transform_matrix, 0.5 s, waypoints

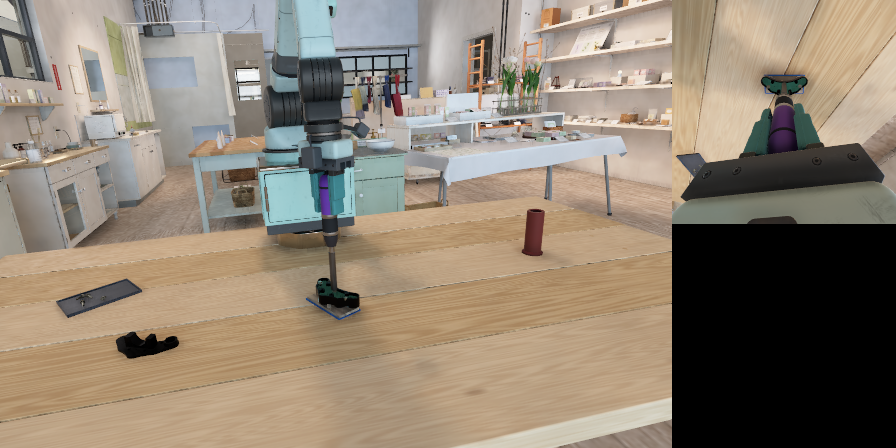R 425 -7 202, 0 1 -100, 80 60 1, 30. Camera 1149 -133 392, -94 18 -29, 20 98 -6
matrix: -0.597 0.802 0.003 0.425 0.802 0.597 0.006 -0.007 0.004 0.006 -1.000 0.202; gripper: 0.030

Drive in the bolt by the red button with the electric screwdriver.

matrix: -0.597 0.802 0.001 0.425 0.802 0.597 0.006 -0.007 0.004 0.004 -1.000 0.208; gripper: 0.020
